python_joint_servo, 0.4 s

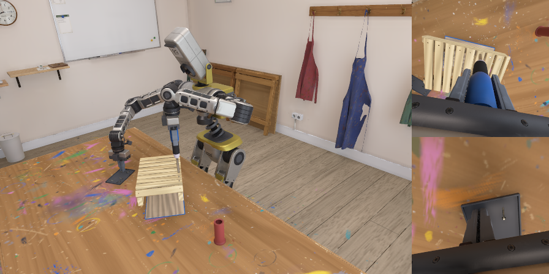R joints 67 42 -87 85 -107 76 13, 476 -223 15, 0 0 -100, -53 85 0, 2. L joints 113 58 -89 107 -72 105 20, 399 260 332, 0 0 -100, 53 85 0, 36. Torso joints 395. Base. Camera 992 1244 868, -55 -72 -42, -77 63 -6
right.servo_j([1.163, 0.732, -1.514, 1.490, -1.861, 1.331, 0.231])
right.gripper.move(0.002)
left.servo_j([1.965, 1.007, -1.555, 1.861, -1.262, 1.840, 0.346])
left.gripper.move(0.036)
torso.move(0.395)
base.move(0.000, 0.000, 0.000)

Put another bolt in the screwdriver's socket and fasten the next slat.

right.servo_j([1.173, 0.738, -1.510, 1.503, -1.854, 1.347, 0.235])
right.gripper.move(0.005)
left.servo_j([1.964, 1.006, -1.555, 1.858, -1.259, 1.843, 0.342])
left.gripper.move(0.026)
